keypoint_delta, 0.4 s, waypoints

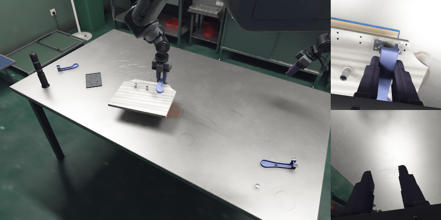R 656 693 1051, -33 91 26, -61 0 -79, 40. L -13 766 1071, -1 100 -1, 96 0 -28, 23. Base. Camera 900, 1 68 74, 100 -1 0

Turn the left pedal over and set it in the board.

R500500500 L501511500477500506521500493 B500500500
